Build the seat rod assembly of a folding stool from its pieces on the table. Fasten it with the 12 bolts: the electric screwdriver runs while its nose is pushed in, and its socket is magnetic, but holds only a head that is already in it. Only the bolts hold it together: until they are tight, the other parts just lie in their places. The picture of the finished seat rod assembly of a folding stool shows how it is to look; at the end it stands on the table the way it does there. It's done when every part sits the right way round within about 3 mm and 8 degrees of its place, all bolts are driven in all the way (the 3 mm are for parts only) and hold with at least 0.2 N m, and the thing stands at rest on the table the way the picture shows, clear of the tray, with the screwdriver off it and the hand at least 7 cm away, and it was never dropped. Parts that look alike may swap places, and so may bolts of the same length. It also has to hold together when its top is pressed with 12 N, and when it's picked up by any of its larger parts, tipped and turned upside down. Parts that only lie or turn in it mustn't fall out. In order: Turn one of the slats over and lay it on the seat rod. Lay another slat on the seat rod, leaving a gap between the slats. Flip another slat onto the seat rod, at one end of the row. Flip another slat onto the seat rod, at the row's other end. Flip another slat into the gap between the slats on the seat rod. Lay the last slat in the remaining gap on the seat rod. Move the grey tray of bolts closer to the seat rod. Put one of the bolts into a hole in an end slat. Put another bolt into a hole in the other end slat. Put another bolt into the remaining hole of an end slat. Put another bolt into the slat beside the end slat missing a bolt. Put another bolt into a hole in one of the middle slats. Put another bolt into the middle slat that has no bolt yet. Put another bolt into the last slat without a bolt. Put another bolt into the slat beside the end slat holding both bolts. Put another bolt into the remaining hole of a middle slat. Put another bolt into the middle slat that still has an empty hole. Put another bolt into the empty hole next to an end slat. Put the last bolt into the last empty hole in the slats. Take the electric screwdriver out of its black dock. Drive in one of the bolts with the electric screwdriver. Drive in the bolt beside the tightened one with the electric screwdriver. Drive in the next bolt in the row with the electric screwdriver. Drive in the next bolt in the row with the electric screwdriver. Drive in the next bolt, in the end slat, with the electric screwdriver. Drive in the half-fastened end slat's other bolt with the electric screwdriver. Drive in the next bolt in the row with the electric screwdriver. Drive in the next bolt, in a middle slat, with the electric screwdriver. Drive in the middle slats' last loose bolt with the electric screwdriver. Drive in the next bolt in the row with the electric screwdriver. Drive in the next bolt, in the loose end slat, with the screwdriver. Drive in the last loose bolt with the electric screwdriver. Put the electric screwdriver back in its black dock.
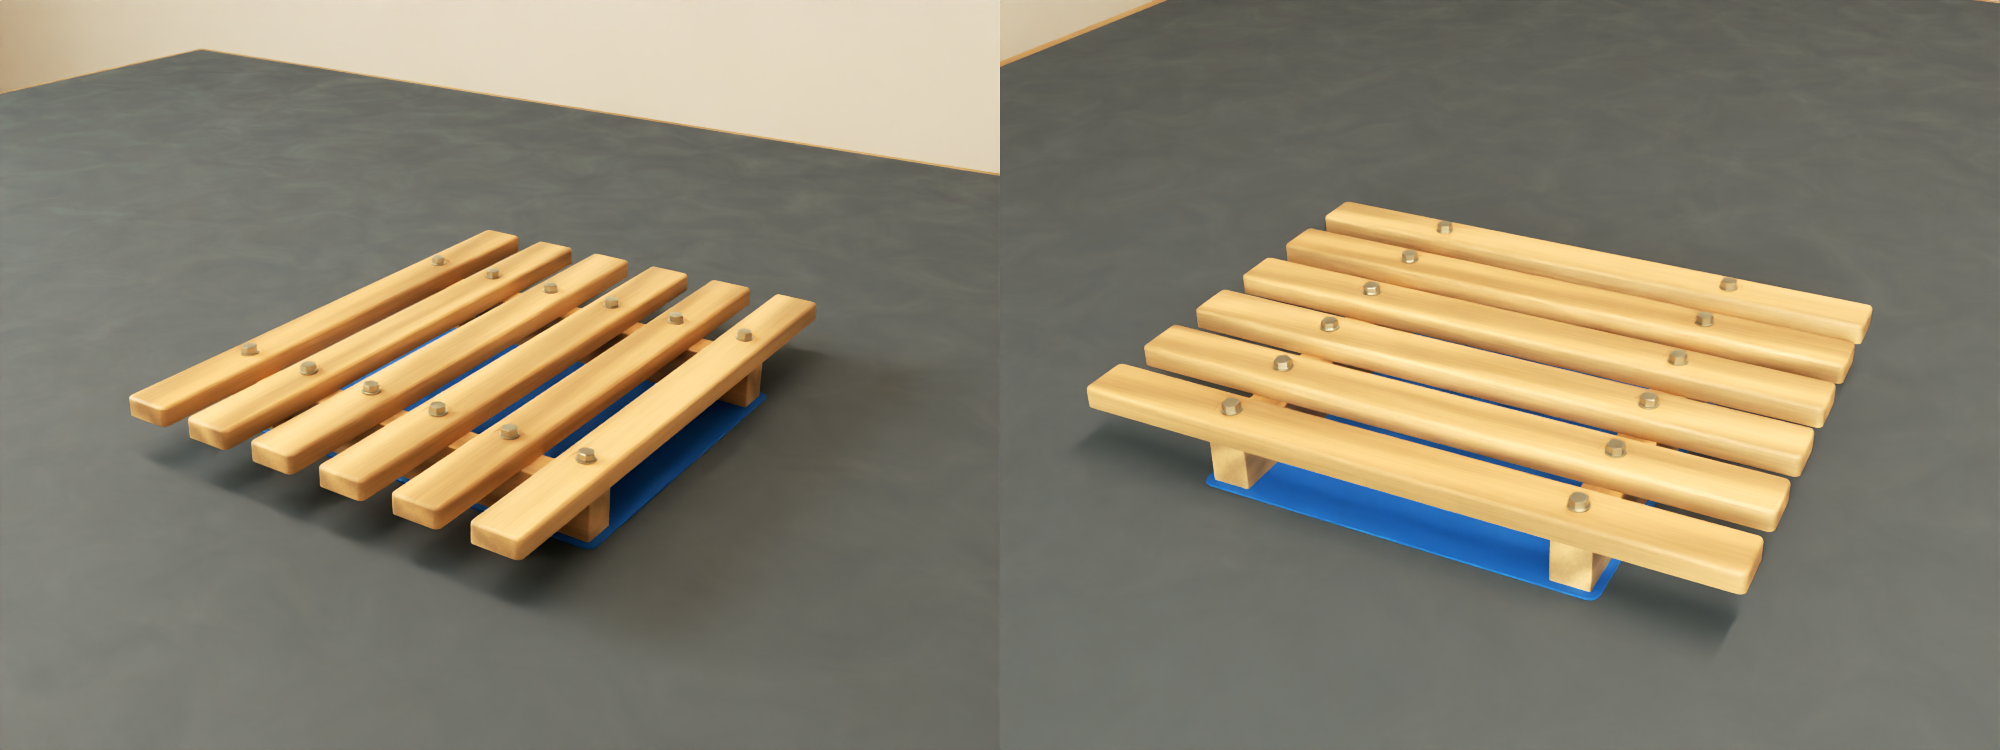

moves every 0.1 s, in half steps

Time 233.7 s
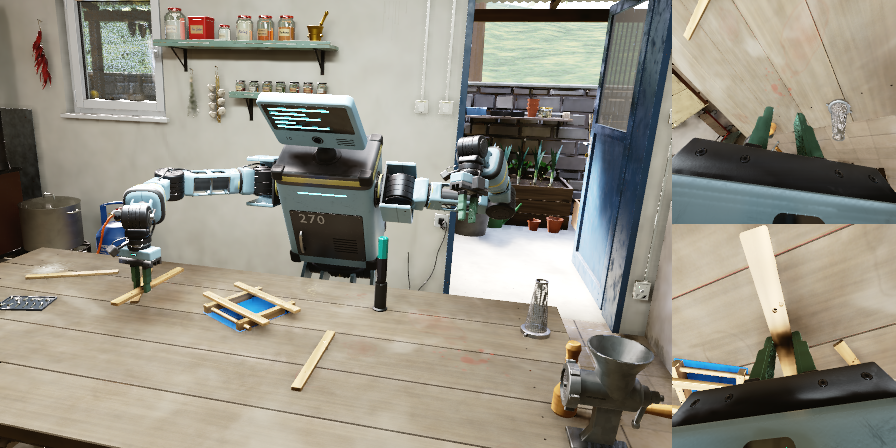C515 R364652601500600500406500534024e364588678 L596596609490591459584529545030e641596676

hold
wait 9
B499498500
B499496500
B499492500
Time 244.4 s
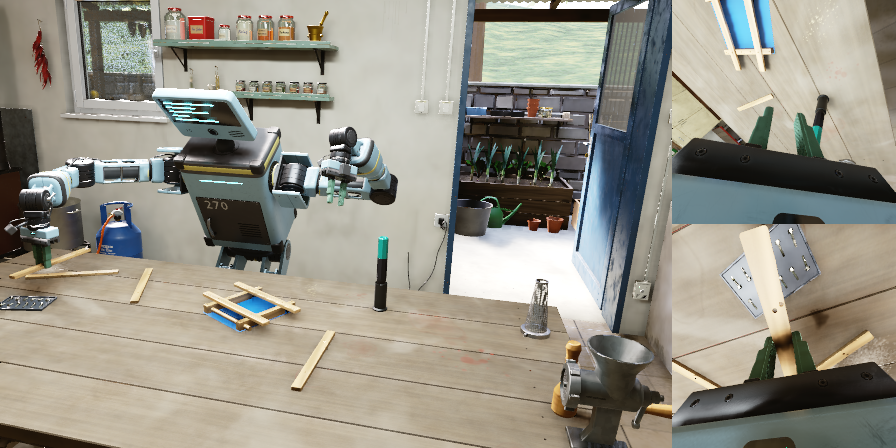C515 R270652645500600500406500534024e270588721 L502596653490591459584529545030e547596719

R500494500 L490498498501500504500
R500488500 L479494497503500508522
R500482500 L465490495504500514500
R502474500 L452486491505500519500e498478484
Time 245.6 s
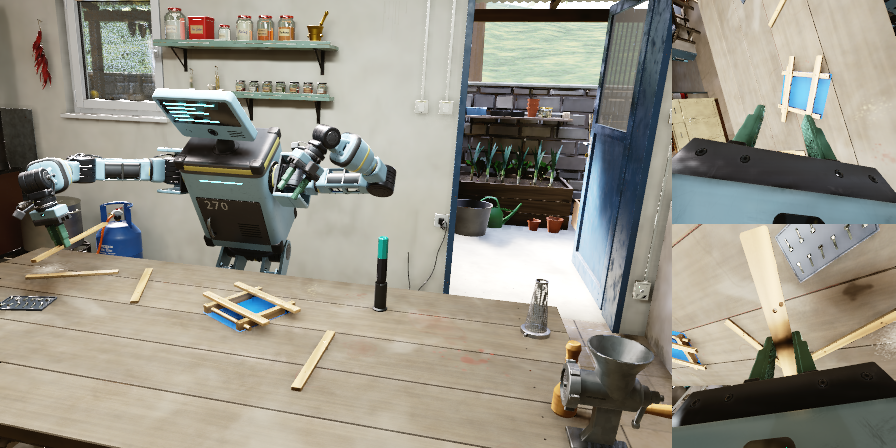C515 R291633643529595507410525536024e274585716 L461587646443577472559562552052e543585704

R591456488509500464500 L409486487507502535500
R594462490509500464500e519500475 L409490487508502537500
R594462492509502462500 L411490485508500537500
R594462492509502464500 L413490485509500535500
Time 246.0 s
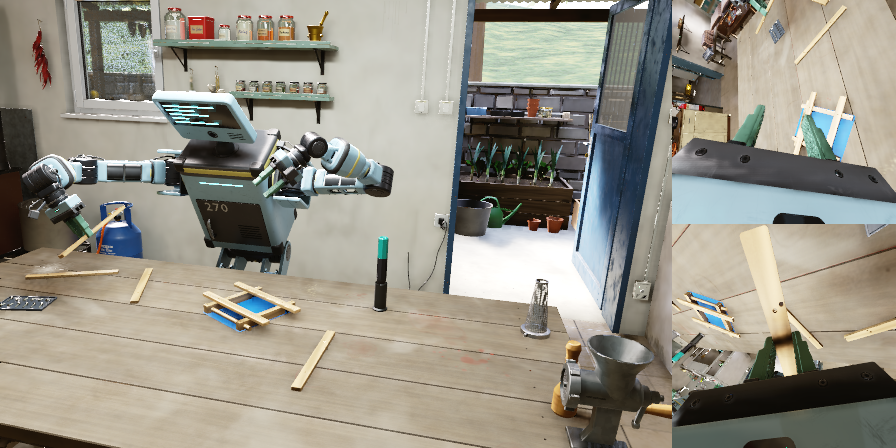C515 R312624641554583512420546539024e278585710 L441584643424561477541572556052e539585696

R592464490509500464500 L413490485507502535500
R592470490509500462500 L417496486507502533500
R589468489507502463500 L427498487506500527500
R589466489509502464500 L438500489505500521500
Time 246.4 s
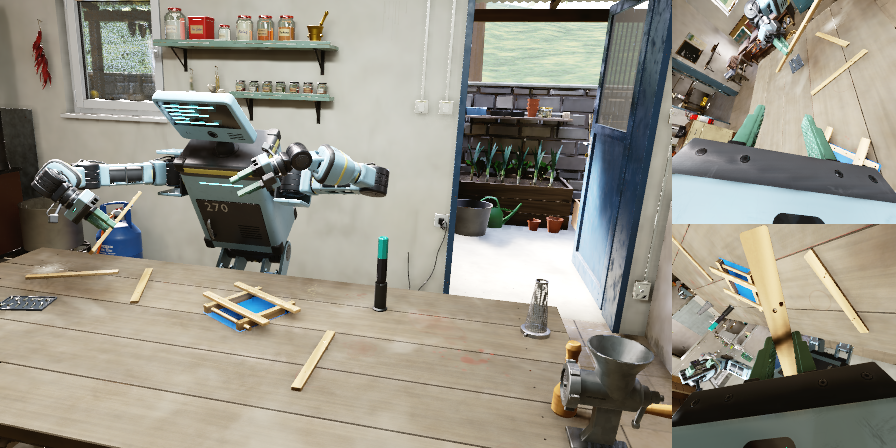C515 R333616639574565517435564542024e282589705 L423583640411542481523576561052e535584688

R591466488509500464500 L452502493502500516500
R591466488509500462500 L467504493501500510500
R589466489509502462500e525522480 L479502497501500506500
R589466489509502464500 L490502499
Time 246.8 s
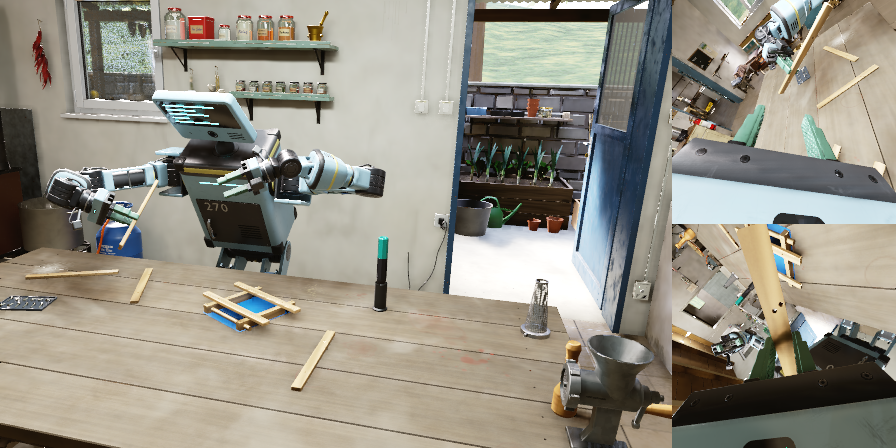C515 R353609636589540520455576548024e288594700 L415583638408535482517576562052e532583683

R587464489507502465500
R587470489509502464500
R587468489509502464500
R587472489509502464500
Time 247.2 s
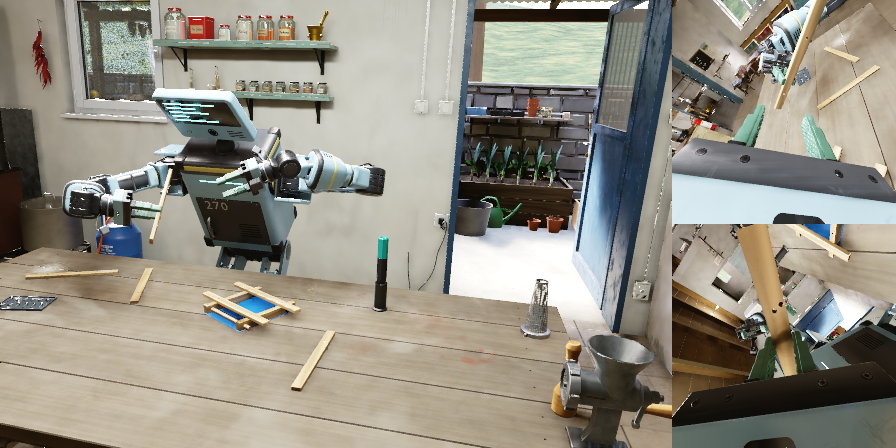C515 R373601633597514521477582553024e295601695 L414583638408535482517577562052e531583683

R589476489509502462500
R587480487507502463500
R583480488507502465500
R577480490507500469500
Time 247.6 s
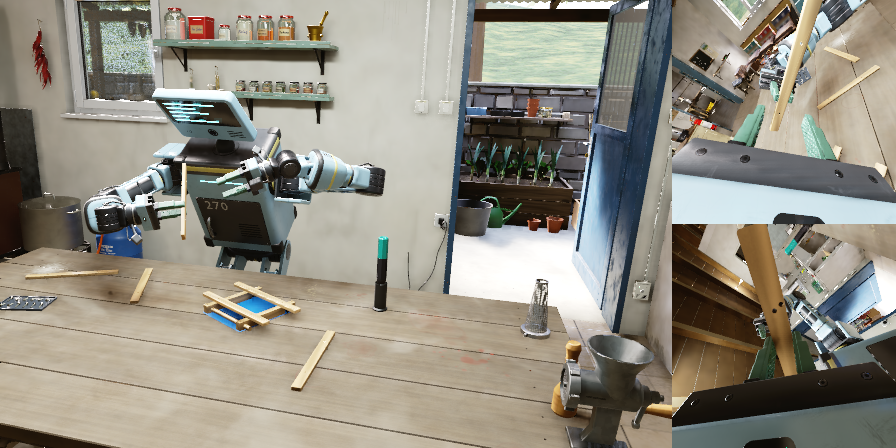C515 R392596631597485520501582558024e307612690 L414583638408535482517577562052e531583683

R568484492508500473500
R554488494507502479500
R536492497504502485500
R520494497501500490500
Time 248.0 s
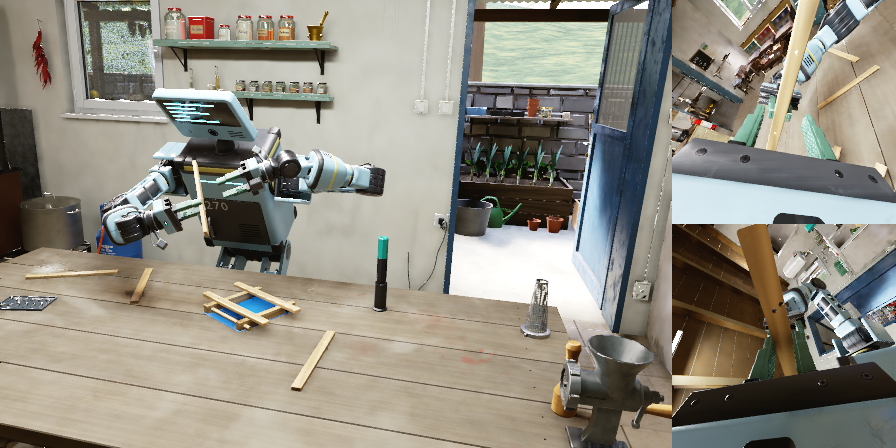C515 R404593629593468518514578561024e318618687 L415583638408535482517577562052e531583683

R510498499
hold
hold
hold
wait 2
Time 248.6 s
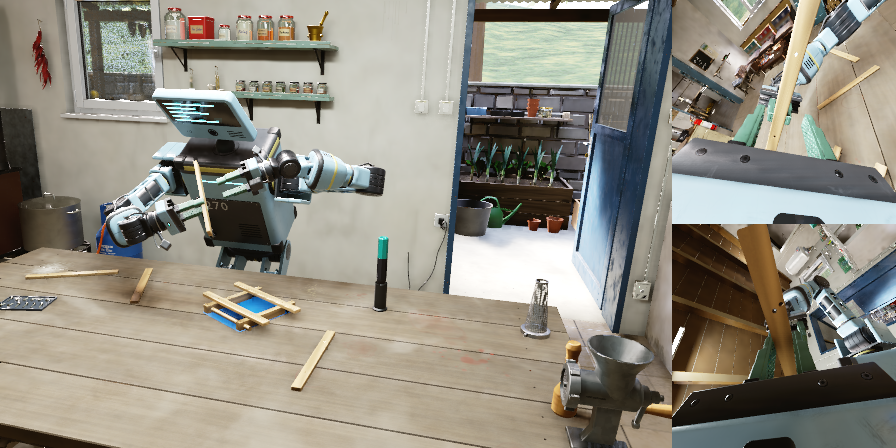C515 R405593629592466519516577561024e320618687 L414583638408535482517577562052e531583683

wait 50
R500496500 L502498498
R500492498 L504498497
R500488498 L504498497
R500482500 L502498498
